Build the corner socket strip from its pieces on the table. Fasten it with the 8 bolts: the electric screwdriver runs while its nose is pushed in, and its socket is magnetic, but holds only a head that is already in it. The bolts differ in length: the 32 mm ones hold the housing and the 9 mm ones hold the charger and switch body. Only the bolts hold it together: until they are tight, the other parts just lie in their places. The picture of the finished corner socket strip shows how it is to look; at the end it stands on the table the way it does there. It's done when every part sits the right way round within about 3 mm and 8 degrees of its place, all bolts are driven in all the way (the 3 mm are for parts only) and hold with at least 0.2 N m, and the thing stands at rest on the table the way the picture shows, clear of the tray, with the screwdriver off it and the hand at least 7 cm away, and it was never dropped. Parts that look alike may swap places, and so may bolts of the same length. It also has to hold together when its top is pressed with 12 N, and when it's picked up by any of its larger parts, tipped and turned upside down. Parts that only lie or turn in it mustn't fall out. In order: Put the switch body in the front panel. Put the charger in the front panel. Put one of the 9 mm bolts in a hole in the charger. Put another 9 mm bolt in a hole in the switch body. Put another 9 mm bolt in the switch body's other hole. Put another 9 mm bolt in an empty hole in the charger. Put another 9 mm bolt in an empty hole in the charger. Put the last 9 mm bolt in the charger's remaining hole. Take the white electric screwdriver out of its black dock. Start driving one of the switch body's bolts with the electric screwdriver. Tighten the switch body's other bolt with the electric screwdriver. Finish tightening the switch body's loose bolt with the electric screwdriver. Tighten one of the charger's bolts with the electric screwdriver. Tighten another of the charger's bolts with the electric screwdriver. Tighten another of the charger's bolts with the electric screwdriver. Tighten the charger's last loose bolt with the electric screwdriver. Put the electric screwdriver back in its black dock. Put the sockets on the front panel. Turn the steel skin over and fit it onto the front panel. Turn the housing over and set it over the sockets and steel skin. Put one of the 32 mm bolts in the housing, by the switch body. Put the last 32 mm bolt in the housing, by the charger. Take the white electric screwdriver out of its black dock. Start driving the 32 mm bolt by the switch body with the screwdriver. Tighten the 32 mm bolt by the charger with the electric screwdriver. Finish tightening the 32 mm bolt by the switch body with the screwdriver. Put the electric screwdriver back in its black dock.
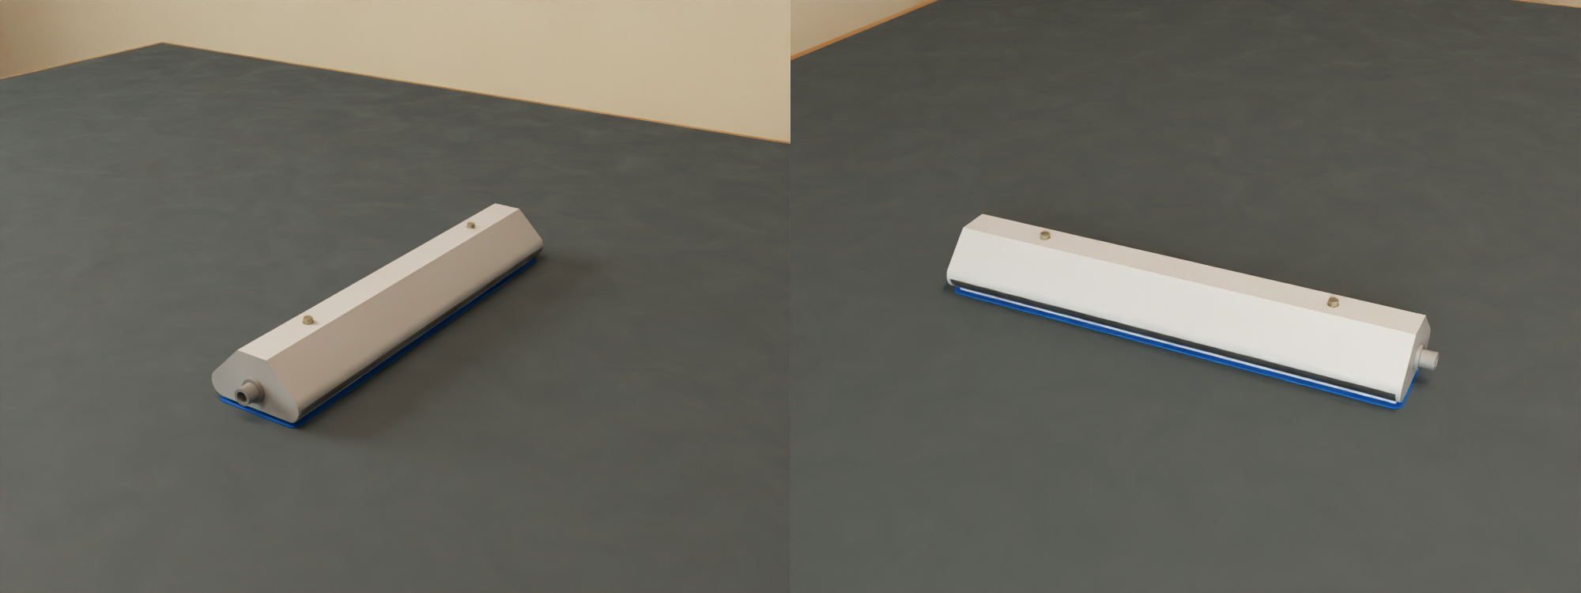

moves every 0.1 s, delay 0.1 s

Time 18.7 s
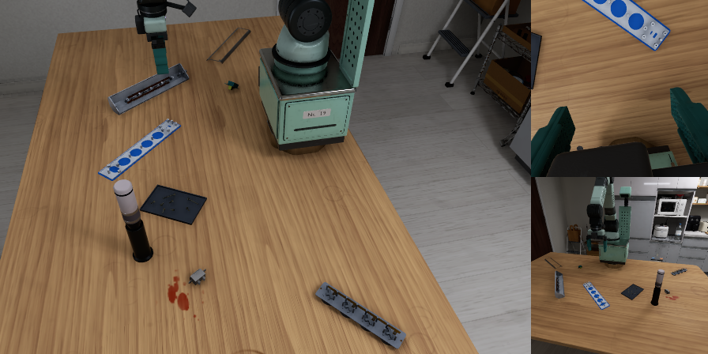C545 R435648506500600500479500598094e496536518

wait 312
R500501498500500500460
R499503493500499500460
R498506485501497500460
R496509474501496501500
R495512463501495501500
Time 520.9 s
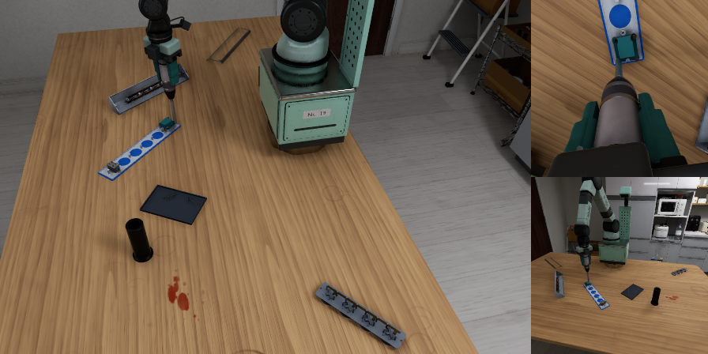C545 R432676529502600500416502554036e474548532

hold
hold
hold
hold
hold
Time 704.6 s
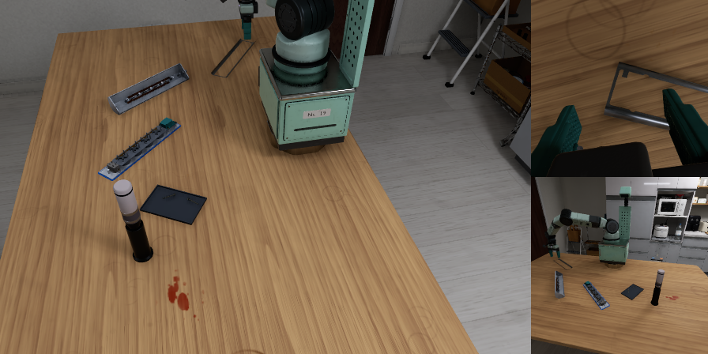C545 R486707669500600500515500401080e479605601

R500499497500481500500
R500499497500481500500
R500499496500482500500
R499499497500482500500
R498499498500482499500
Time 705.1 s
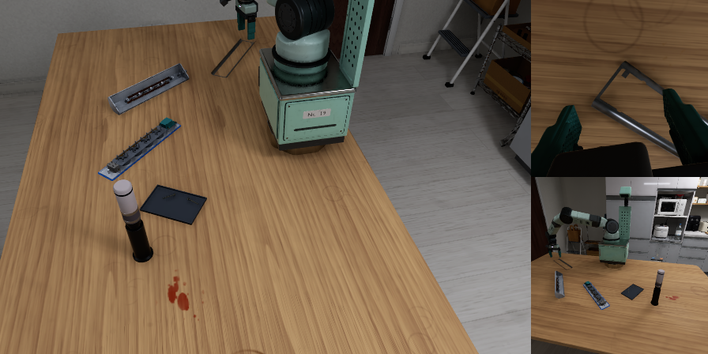C545 R486707667500600500547501412080e480602601

R499499498500482499500
R499499497500482500500
R499499497500482500500
R499500497500482500500
R498501496499482500500
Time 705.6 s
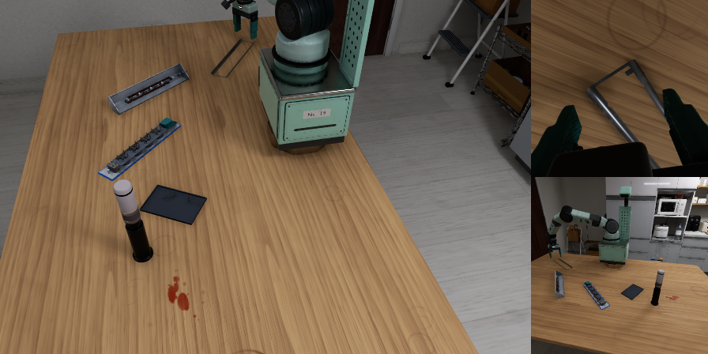C545 R485707666500600501574500433080e481599600

R499500497499482500500
R499500497500483500500
R501501497500484500500
R500503497500486500500
R500508498500492500500
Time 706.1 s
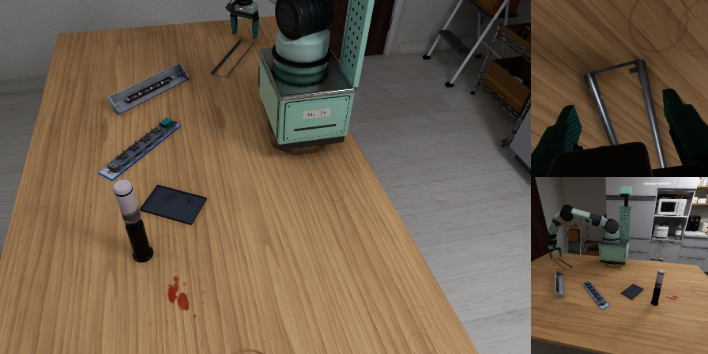C545 R485707664500600500592500460080e483597601

R500511499500497500500
R500509499
hold
R500500500500500500500
hold
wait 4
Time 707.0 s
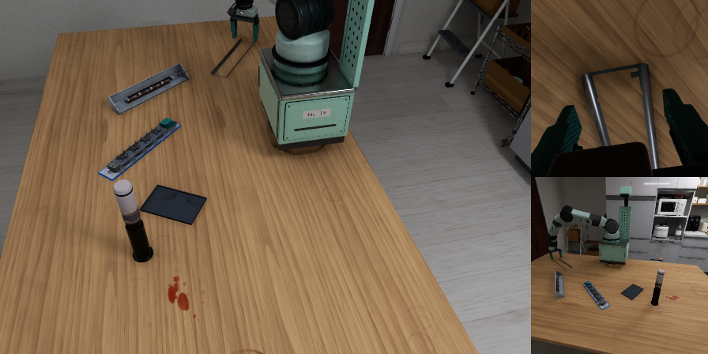C545 R485711664500600500594500465080e483599602

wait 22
R499504500
R499511499
R500515499500499501500
R501515499
R500510500
hold
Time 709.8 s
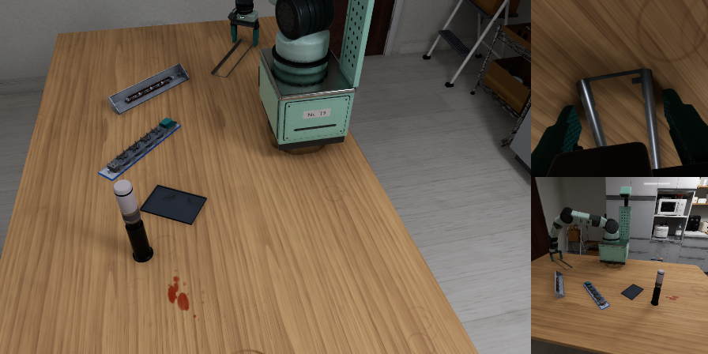C545 R485716664500600500594500466080e484603603

hold
R500500500500500500474
hold
hold
hold
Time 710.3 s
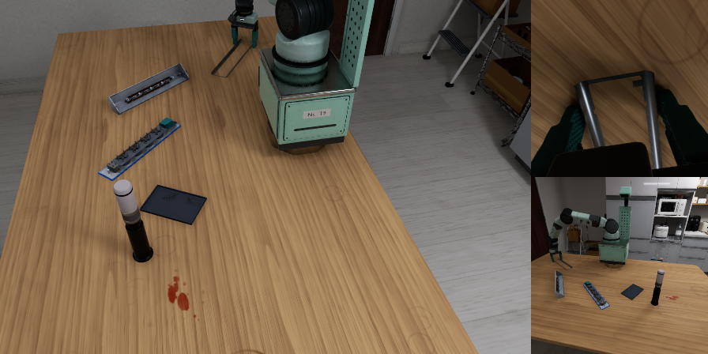C545 R485717664500600500594500466067e484604603

hold
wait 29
R500498500
R500490501
R497483499500499500500
R487480492500495500500
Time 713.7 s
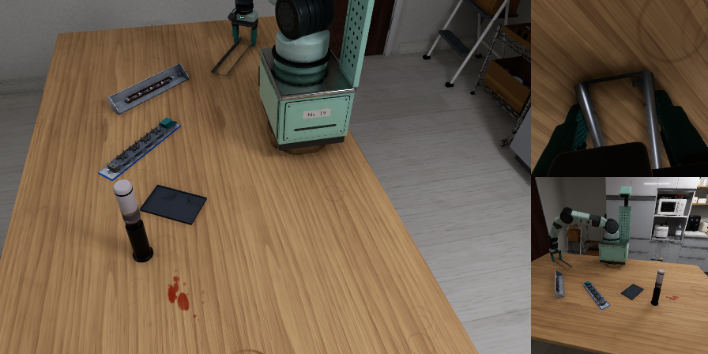C545 R485714664500600500594500466065e484602603

R475481485499490500500
R463485479499485500500
R458491476500482500500
R454493475500481500500
R455494476500482500500
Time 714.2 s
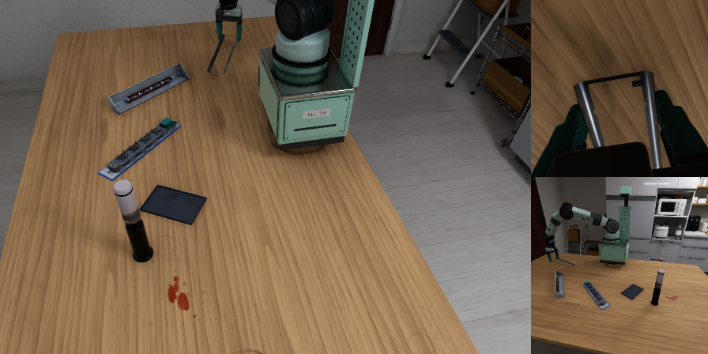C545 R468707654500600500599500490065e477593595

R455494475499482500500
R458494473499482500500
R458492470500482501500
R459491468500481501500e481491475
R461493469500481500500
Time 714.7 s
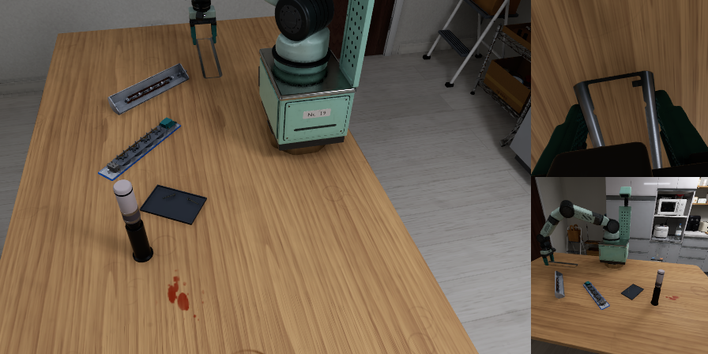C545 R444703640499600500597501524065e467589585

R463496469500482500500
R465498467500482500500
R465498463500482500500
R467497462500482500500
R468496460499481500500
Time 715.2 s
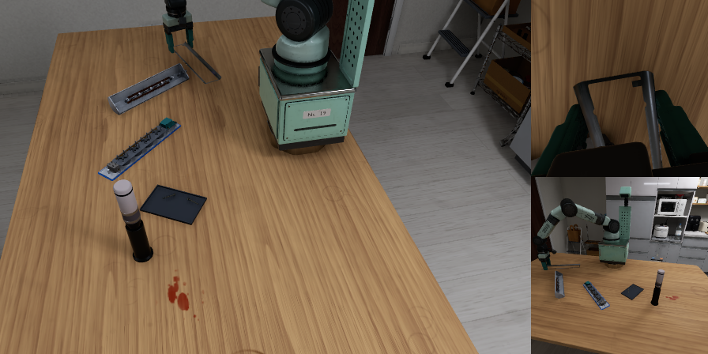C545 R425701622499600500583501555065e458587573

R470495460499481500500
R473496461500482500500
R472497457500482500500
R472498456500482500500
R475497454500482500500
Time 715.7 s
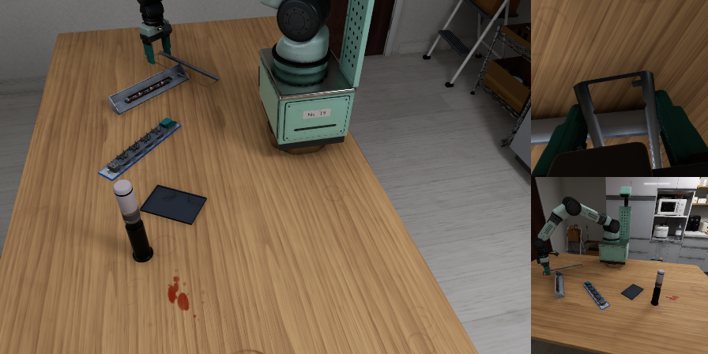C545 R409699600499600500560501580065e452584561

R477496452500482500500
R480496454500482500500
R480498452500481500500
R483500453500481500500
R484501452500481499500
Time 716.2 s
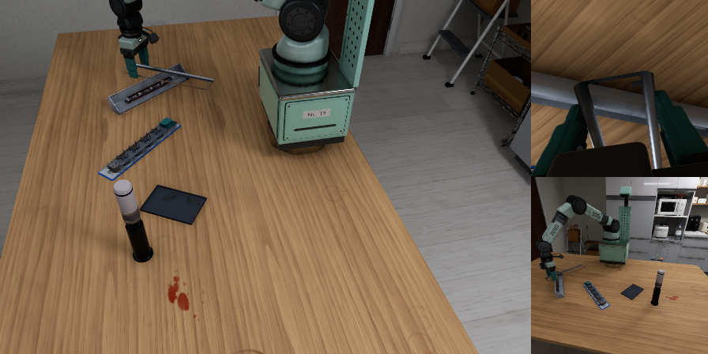C545 R397698575499600500529500596065e448582547

R486501451500482500500
R488501453500482500500
R491500452499481500500
R493500452500481500500
R495500451500482500500
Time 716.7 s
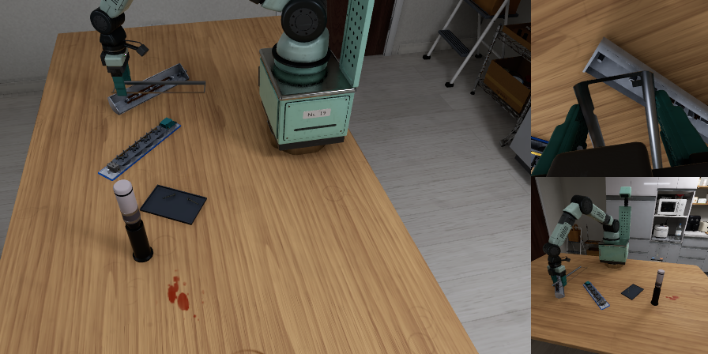C545 R390698550500600499494500600065e446582535

R496500452500482500500
R498500452500482500500
R500501451500482500500
R503501450500482499500
R505501450500482499500
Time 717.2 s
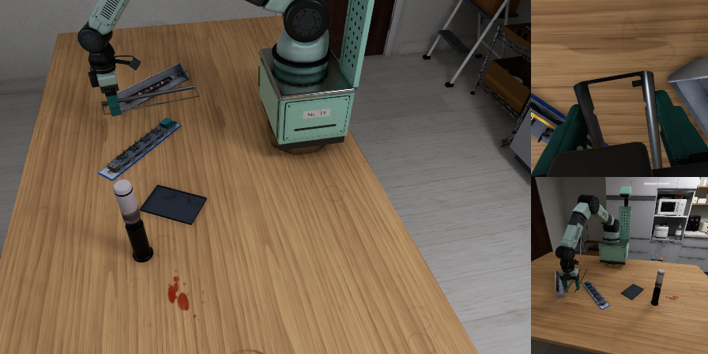C545 R389698523499600500461500592065e446581522

R506501450500481500500
R506501452500481500500
R508501451500482500500
R509502450500482500500
R511504452500482500500
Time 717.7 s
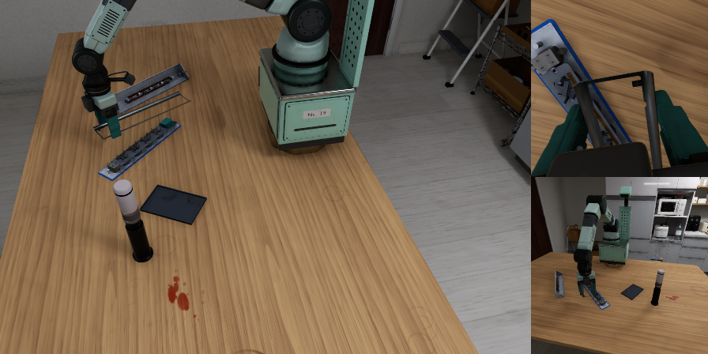C545 R392699496500600500432500573065e447581509

R511507457500483500500
R509510465500486500500
R507513475500490500500
R504515486500494500500
R501514496
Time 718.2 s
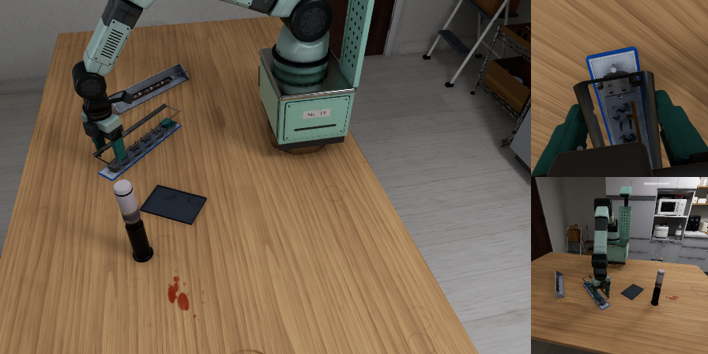C545 R397704478500600500415500553065e448585499

R500509500
hold
hold
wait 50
R500501500
R500509500
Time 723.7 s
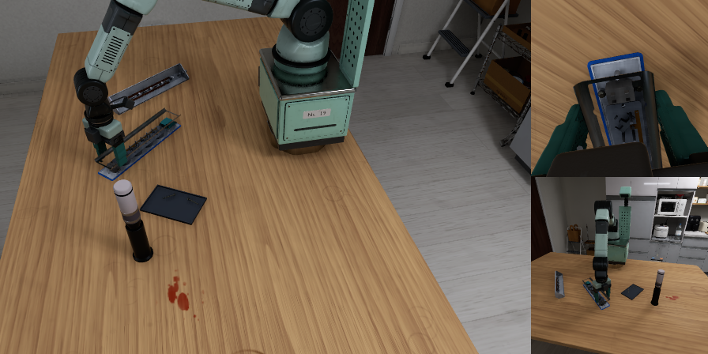C545 R397707478500600500415500553065e447588498

R499519499500500499500
R498520499
R499512500
hold
R500500500
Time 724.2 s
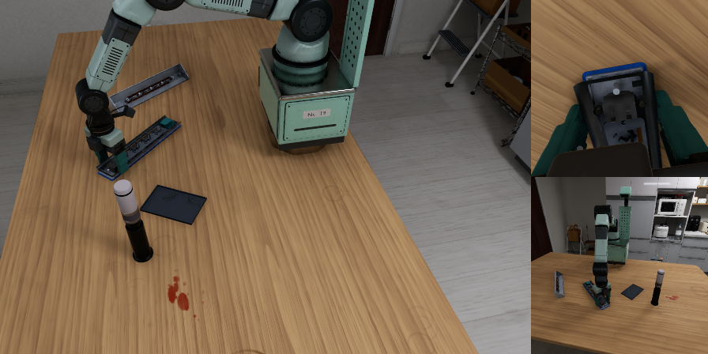C545 R396714477501600500415501553065e445594497

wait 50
R499500499
hold
hold
hold
hold
hold
hold
hold
hold
hold
hold
hold
hold
hold
hold
hold
hold
R500501500
R500503500
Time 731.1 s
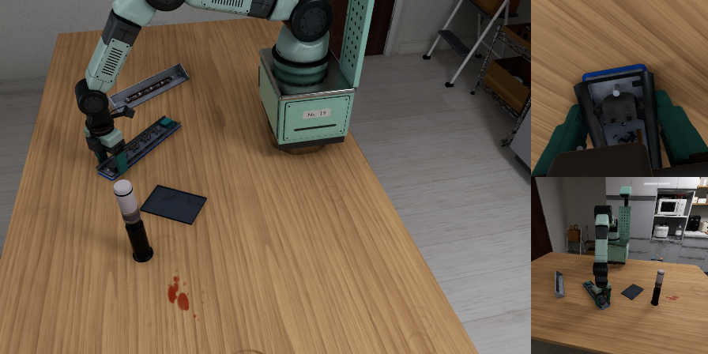C545 R396714477501600500415501553065e445594497

hold
hold
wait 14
R500502499
R500504499
R501505499
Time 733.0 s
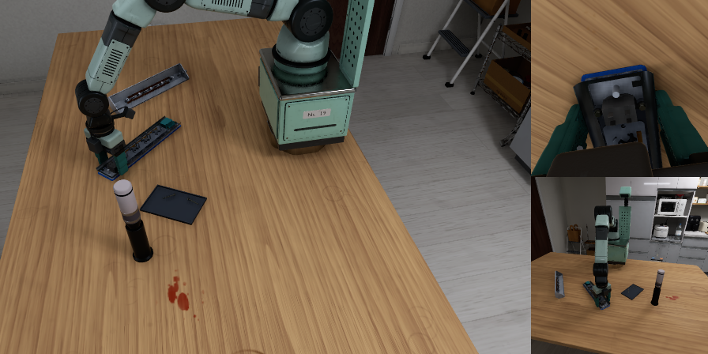C545 R396715477501600500415500553065e445595497

hold
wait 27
R500501499
R500501499500500500514
R500501499500500500509
hold
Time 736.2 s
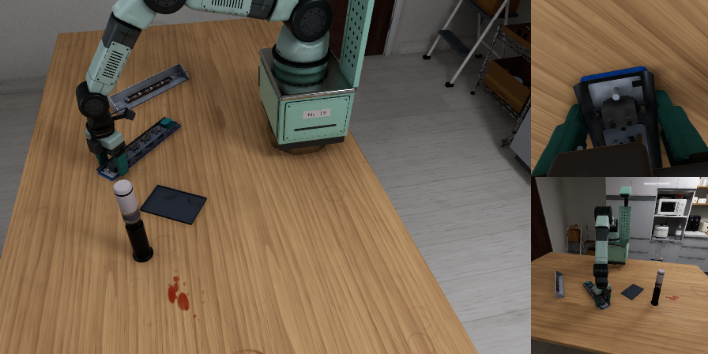C545 R396716477500600500415500553066e445595497

hold
hold
hold
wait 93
R501493500
R501485501500500500460
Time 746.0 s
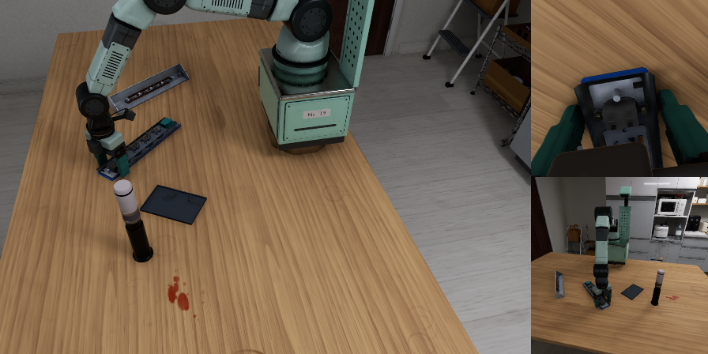C545 R396716477501600500415500553074e445595497

R499479509500500500460
R497478522500501500460
R494481535500502500460
R492485544500503500469
R492487550
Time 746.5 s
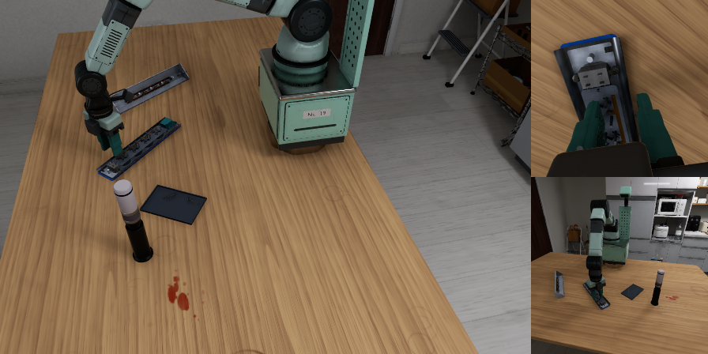C545 R394706488500600500416500554026e446587503

R492486553500502500500
R494486554500503499500
R495487551500503500500
R498489553500503500500
R500492555500503500500
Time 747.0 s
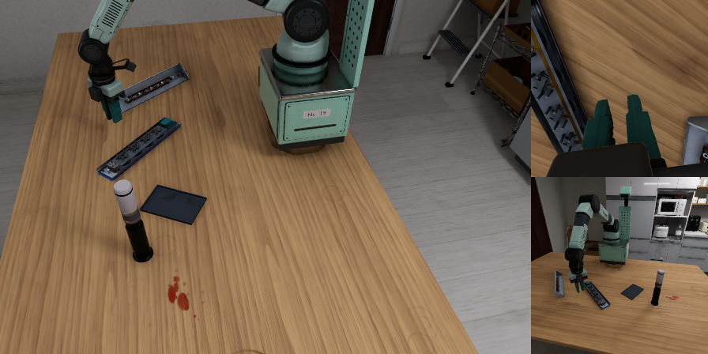C545 R391699516500600500419500558017e446581521

R502495554
R503496555501502500500
R505497552500503500500
R508499552500503500500
R510499550500503500500
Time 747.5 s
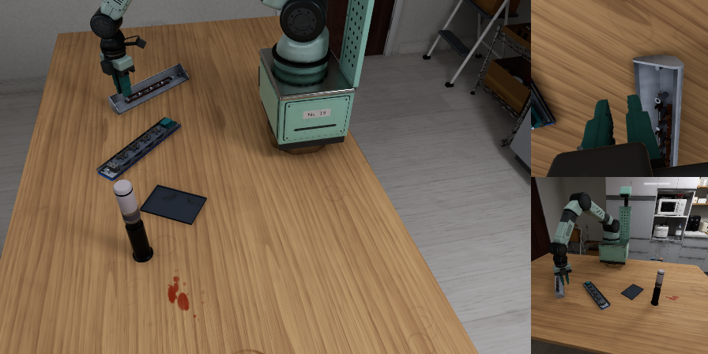C545 R394696545500600500422501562017e449578539

R512498550501503500500
R515499552501503500500
R517501548500502500500
R517503546500502500500
R515505540500502500500
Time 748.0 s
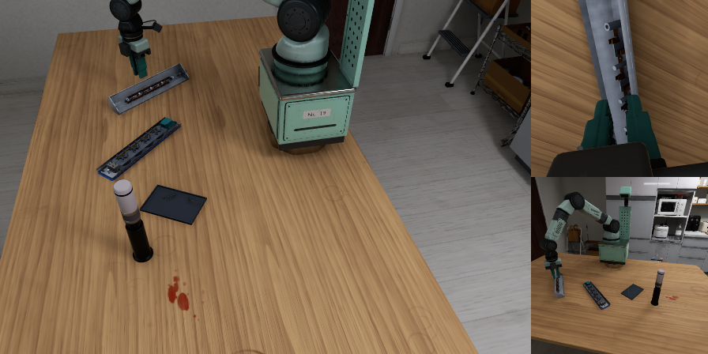C545 R402696572500600500425500566017e454577555

R510508527500502500500
R504512514
R500510504
R500505501
hold
